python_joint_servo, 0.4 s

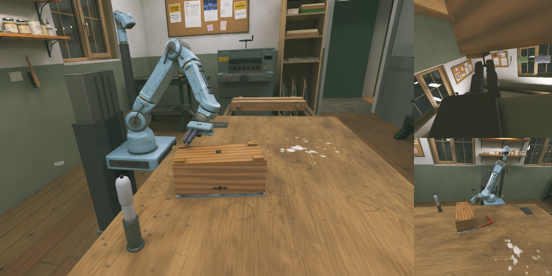R joints -9 32 -36 119 -80 62 -60, 412 -299 163, -31 -84 -44, 94 -34 0, 6. Torso joints 404. Base. Camera 661 -1092 479, -20 91 -35, 98 19 -5
arm.servo_j([-0.162, 0.565, -0.632, 2.076, -1.396, 1.081, -1.045])
arm.gripper.move(0.006)
torso.move(0.404)
base.move(0.000, 0.000, 0.000)

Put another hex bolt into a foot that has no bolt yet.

arm.servo_j([-0.161, 0.567, -0.630, 2.083, -1.396, 1.076, -1.037])
arm.gripper.move(0.000)
